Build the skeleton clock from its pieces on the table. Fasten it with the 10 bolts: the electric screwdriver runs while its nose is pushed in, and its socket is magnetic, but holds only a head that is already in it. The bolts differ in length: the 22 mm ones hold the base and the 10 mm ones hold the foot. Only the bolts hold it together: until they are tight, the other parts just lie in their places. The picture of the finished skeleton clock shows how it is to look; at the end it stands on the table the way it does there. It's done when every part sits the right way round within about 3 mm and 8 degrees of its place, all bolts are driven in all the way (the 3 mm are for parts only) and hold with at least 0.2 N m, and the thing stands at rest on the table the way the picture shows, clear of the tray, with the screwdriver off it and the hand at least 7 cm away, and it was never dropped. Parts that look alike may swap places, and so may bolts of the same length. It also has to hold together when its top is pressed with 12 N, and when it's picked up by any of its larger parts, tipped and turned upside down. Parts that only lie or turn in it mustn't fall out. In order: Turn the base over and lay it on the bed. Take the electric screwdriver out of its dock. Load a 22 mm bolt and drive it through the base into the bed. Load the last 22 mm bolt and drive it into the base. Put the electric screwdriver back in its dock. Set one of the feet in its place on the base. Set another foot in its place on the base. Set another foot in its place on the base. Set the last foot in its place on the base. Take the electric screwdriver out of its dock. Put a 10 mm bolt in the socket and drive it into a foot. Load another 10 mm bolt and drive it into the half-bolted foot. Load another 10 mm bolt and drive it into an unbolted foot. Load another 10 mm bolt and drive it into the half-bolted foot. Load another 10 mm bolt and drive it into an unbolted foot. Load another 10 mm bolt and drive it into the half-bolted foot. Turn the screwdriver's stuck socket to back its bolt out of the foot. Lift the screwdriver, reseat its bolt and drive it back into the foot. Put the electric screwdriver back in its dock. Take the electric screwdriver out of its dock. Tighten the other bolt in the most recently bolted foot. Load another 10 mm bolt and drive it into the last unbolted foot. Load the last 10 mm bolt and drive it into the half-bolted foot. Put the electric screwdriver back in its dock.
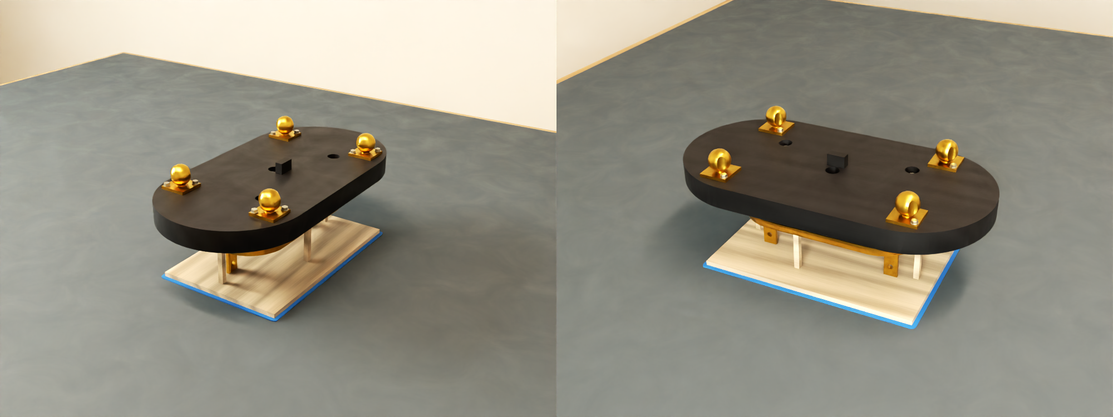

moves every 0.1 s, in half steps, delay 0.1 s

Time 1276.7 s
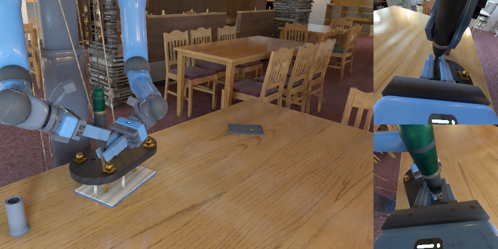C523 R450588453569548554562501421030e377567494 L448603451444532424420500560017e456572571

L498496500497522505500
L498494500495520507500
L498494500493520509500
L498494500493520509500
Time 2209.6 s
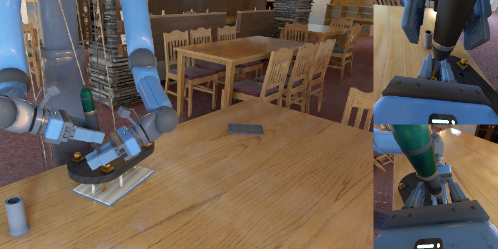C523 R447587453582538542546500411059e371570503 L439607449416540463460502592022e465561544

hold
hold
hold
hold
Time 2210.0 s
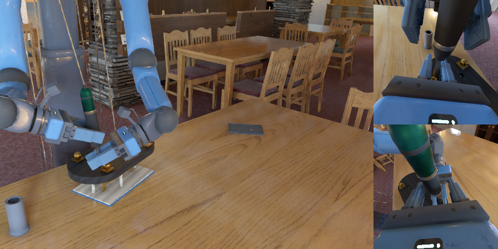C523 R447587453582538542546500411059e371570503 L439607449416540463460502592022e465561544

hold
hold
hold
hold
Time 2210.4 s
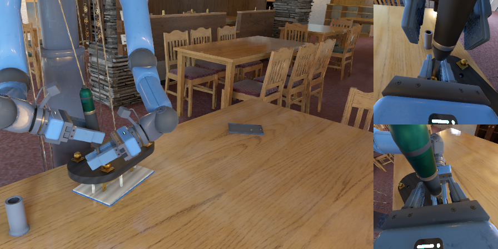C523 R447587453582538542546500411059e371570503 L439607449416540463460502592022e465561544

hold
hold
hold
hold
